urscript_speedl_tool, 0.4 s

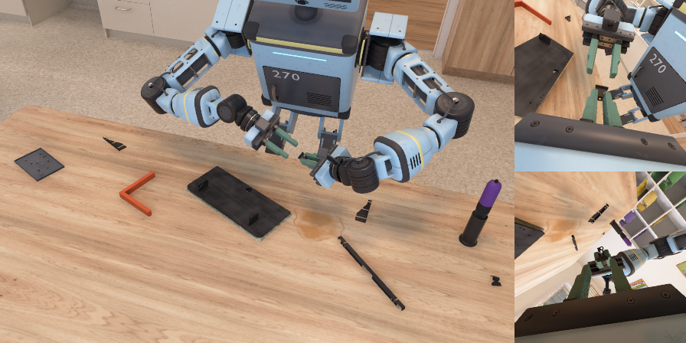R 102 773 1014, 80 31 -51, 60 -43 67, 35. L 153 789 985, -57 36 74, 62 -41 68, 11. Base. Camera 942, 1 65 76, 100 -1 0

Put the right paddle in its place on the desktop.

speedl(in_tool([0.000, 0.000, 0.000, 0.00, 0.00, 0.00]), a=5) # right
rq_move(175) # right
speedl(in_tool([0.010, -0.003, 0.006, -0.02, 0.02, -0.06]), a=5) # left
rq_move(255) # left
set_base([0.000, 0.000, 0.000])
